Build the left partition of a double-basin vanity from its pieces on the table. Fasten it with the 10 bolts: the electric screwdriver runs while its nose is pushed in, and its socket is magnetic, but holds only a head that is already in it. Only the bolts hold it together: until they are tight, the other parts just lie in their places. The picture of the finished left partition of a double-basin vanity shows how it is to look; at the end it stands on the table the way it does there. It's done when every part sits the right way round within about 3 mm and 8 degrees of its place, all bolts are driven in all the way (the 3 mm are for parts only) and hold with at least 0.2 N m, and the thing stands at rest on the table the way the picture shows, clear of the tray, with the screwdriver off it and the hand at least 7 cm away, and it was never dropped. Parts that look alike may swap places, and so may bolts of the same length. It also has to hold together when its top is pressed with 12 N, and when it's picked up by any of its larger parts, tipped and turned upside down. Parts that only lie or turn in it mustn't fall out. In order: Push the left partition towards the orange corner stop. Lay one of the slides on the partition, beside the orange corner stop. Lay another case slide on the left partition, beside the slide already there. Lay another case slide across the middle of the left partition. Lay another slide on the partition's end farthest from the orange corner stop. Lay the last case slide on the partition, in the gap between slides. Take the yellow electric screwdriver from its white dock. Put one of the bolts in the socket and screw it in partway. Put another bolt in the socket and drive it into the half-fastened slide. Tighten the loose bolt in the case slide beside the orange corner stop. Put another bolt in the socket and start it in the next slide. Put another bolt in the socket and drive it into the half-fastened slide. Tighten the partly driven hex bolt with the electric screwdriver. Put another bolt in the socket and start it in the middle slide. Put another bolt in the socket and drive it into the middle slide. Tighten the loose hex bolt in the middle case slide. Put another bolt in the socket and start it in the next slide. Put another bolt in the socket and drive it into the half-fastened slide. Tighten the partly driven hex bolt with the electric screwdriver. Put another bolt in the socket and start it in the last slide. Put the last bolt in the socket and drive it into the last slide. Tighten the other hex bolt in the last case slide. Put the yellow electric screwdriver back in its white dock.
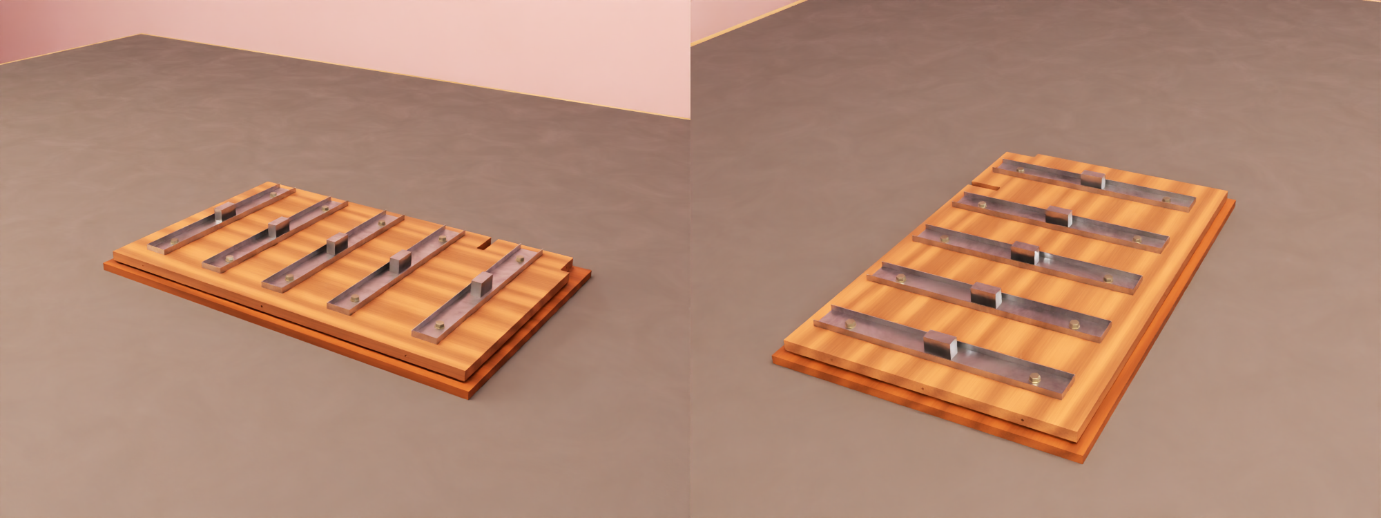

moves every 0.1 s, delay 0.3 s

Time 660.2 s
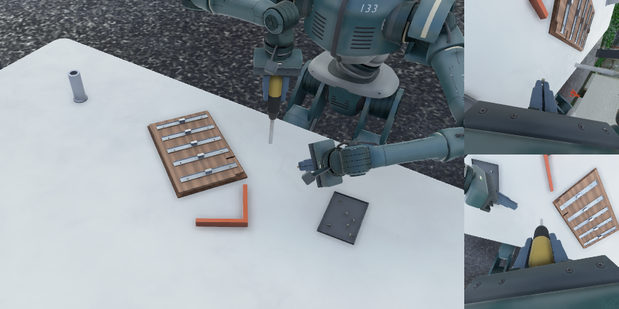C544 R528673483500600501400500504032e479628538 L548715465459567562485428568002e643673449

L482502512493520538500
L482503512492518538500
L482503513491516538500
L483503514492513535500
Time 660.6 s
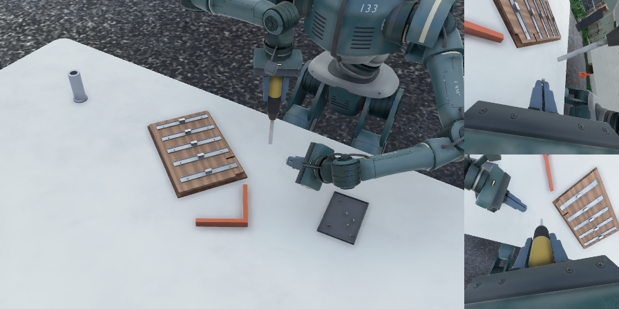C544 R528673483500600501400500504032e479628538 L540716470452551572543442569002e638683454

L484502516494509528500
L486502516496506519500
L490501513
L494500509
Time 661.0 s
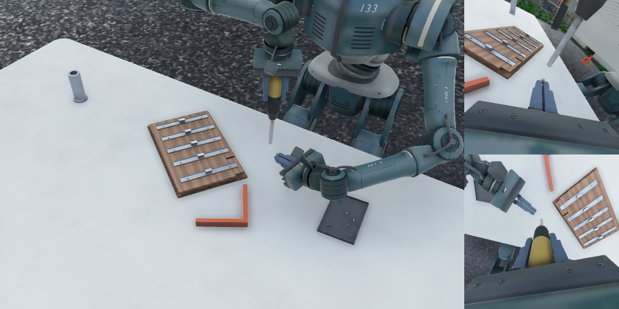C544 R528673483500600501400500504032e479628538 L533717475448533579579484559002e631692460

hold
hold
hold
hold
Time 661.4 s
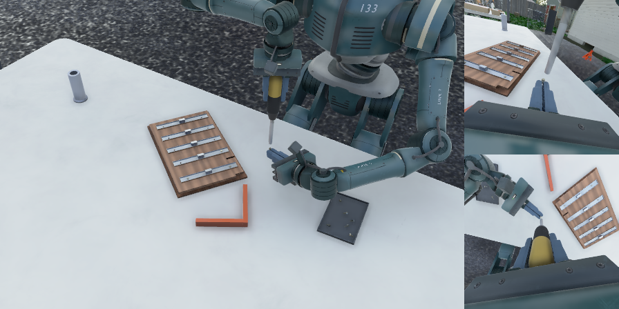C544 R528673483500600501400500504032e479628538 L528717481447527581584499555002e627695463

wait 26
R500500500
R500501499
R500502498
R500503497
R500503498
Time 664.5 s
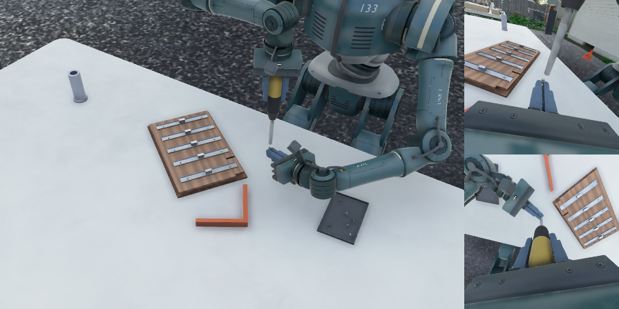C544 R528673483500600501400500504032e479628538 L528717481447527581584499555002e627695463

R499503499
R499503500
R500503500
R500502500500497500500
